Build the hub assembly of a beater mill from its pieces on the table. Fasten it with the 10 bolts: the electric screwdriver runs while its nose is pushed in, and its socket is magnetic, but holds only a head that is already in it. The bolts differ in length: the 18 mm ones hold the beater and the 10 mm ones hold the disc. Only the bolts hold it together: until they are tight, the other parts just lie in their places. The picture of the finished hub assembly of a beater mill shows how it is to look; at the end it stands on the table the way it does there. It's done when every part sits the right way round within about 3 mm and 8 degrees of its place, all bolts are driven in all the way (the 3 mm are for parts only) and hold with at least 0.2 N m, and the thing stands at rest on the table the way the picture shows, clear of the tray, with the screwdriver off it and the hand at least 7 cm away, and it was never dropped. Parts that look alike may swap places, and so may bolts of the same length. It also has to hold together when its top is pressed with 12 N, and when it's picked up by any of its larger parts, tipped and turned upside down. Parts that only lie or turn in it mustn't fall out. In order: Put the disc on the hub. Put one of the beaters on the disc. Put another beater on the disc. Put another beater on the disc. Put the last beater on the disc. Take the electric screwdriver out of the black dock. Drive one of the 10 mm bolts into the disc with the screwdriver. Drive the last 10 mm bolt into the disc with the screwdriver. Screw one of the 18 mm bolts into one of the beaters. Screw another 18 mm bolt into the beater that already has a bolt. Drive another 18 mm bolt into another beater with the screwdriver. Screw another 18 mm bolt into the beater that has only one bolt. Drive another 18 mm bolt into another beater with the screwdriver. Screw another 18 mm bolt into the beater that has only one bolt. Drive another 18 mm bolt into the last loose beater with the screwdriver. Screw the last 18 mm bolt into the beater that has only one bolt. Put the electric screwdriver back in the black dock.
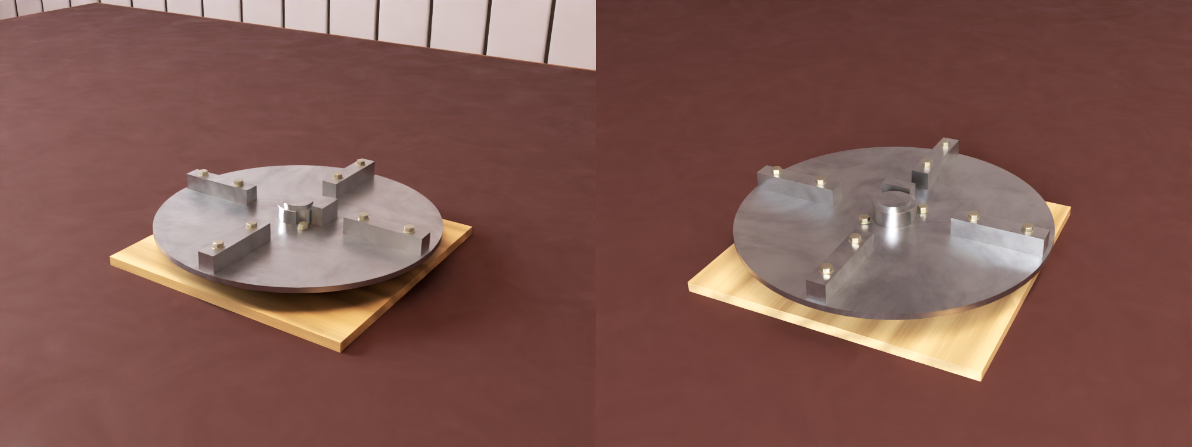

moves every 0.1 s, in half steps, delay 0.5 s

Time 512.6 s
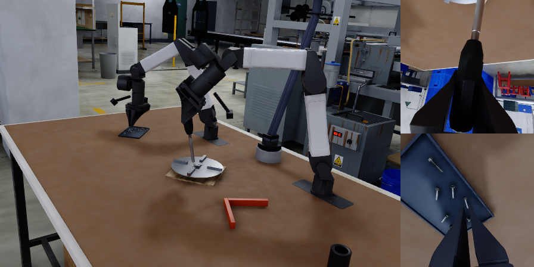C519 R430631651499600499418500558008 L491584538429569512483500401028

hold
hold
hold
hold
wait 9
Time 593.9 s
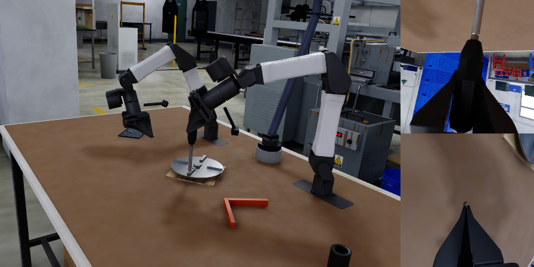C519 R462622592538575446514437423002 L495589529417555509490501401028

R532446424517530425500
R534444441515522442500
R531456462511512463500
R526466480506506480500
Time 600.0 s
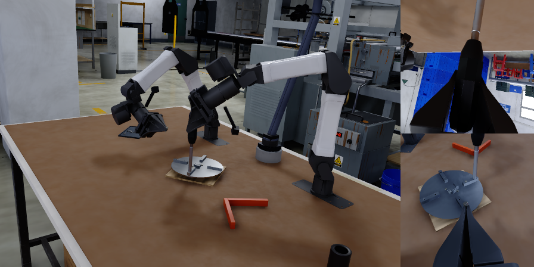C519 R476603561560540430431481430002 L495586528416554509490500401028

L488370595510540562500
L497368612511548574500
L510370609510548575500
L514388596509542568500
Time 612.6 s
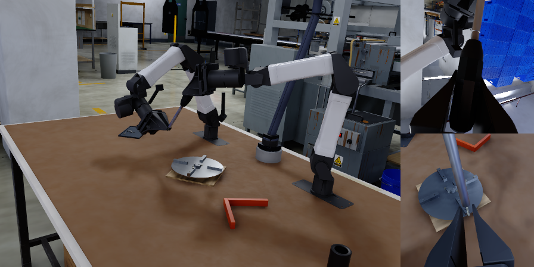C519 R478602560556546431431480430011 L493562557412507547453495412028

hold
hold
hold
hold
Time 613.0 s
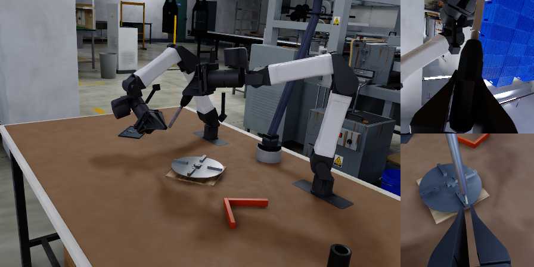C519 R473602564556547431431480430011 L493562557412508547453495412028

hold
hold
hold
hold
hold
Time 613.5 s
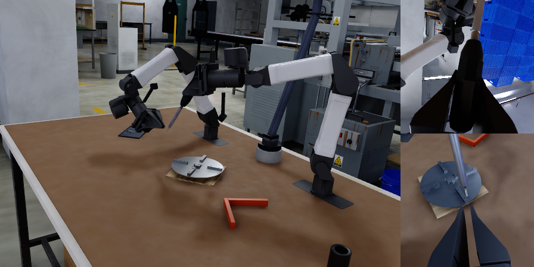C519 R472602565556547431431480430011 L493562557412508547453495412028

hold
hold
hold
hold
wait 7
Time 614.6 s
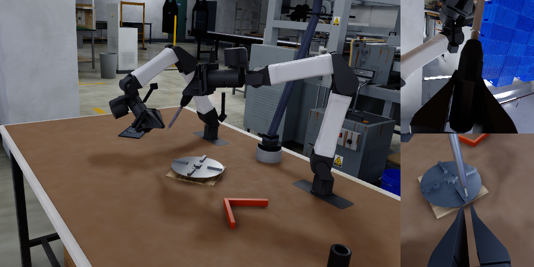C519 R472602565556547431431480430011 L493562557412508547453495412028

hold
hold
hold
hold
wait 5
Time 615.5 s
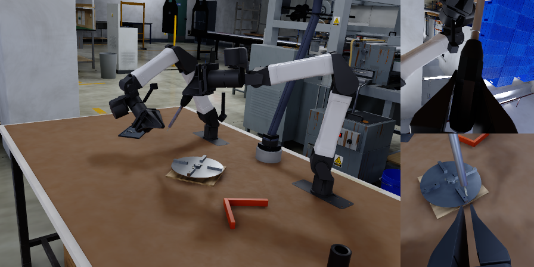C519 R472602565556547431431480430011 L493562557412508547453495412028

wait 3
R488508510503502499500 L503438504506500514500
R475514521506502501500 L503438504503496506500
R456522540518508505500 L504450500501492489500
R435532558533516511500 L507470499498486470500
R422540574547526514503 L517494493493480453500
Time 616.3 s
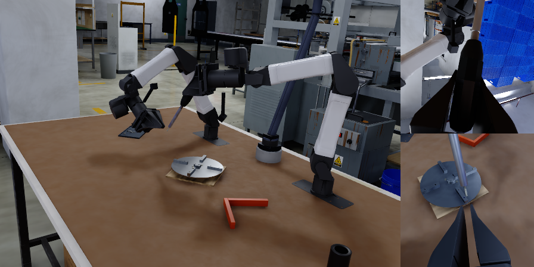C519 R472602565556547431431480430011 L493562557412507547453495412028

R417546583554532513500 L532512483486476445500
R416542589556536514500 L546522473482478445500
R415536591555538516496 L552524466480480453500
R413530594551540518500 L540522467485484469500
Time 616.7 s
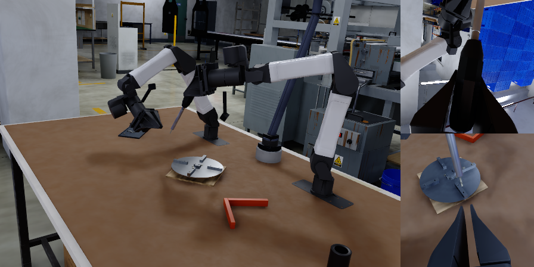C519 R468604569553551432430482431011 L494563557412518544455498411028

R414528602550542517500 L518514471
R417526608548544516500 L495504479
R423522611546544516500 L487502486
R426514613546546516500 L488498489
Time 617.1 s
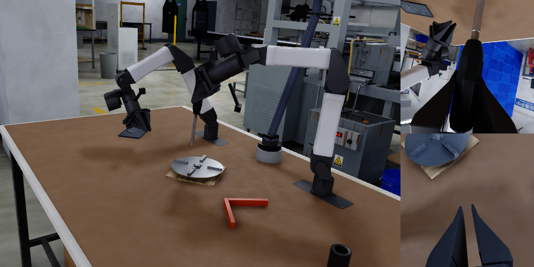C519 R455613583539573444419499442014 L502572553422555529468503405028

R432506615543546516503 L489490492502500513500
R436500616542546518503
R439496615541546517496 L487472500
R448508606538544514500
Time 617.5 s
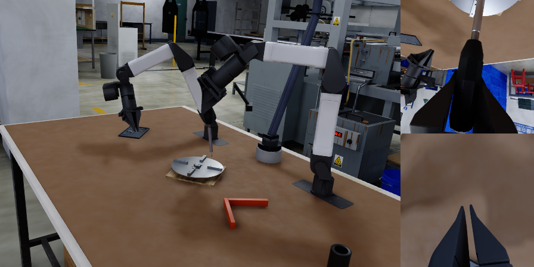C519 R442619601522590462407508464009 L506579548429567521473501404028

R461534595532538508500
R477548574525528504500
R493554544513518500500
R505550521
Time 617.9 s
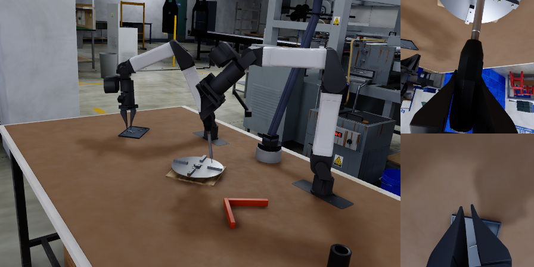C519 R432623620509598482401507492012 L506583546430568520473500404028

hold
hold
hold
hold
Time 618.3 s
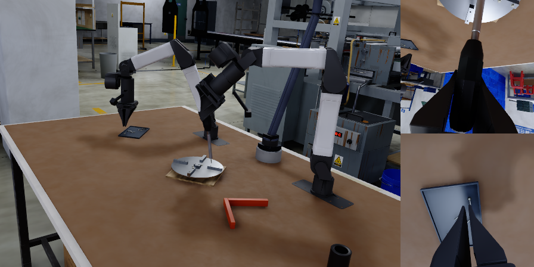C519 R426627634501600499401502512006 L506583546429568520473500404028

hold
hold
hold
hold
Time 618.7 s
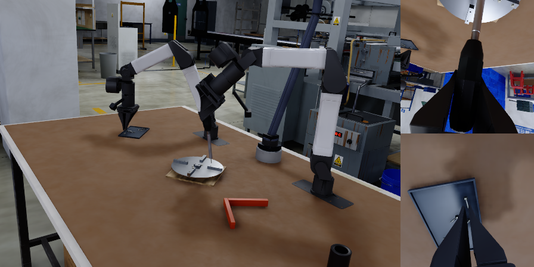C519 R426631635502600499401502514006 L506583546429568520473500404028

hold
hold
hold
hold
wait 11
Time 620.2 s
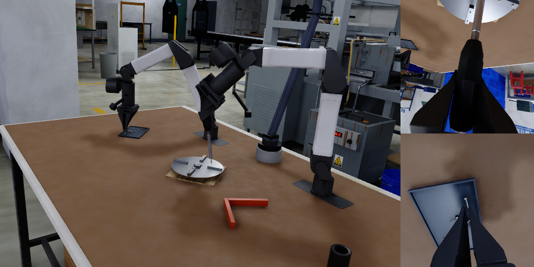C519 R426631635502600499401502514006 L506583546429568520473500404028

hold
hold
hold
hold
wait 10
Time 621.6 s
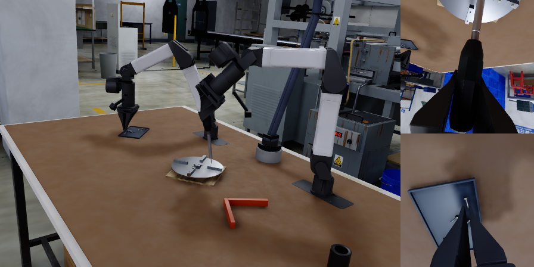C519 R426631635502600499401502514006 L506583546429568520473500404028

hold
hold
hold
hold
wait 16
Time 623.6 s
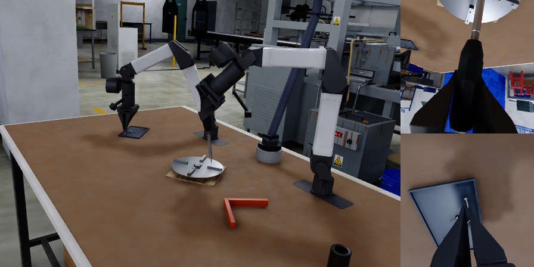C519 R426631635502600499401502514006 L506583546429568520473500404028

hold
hold
hold
hold
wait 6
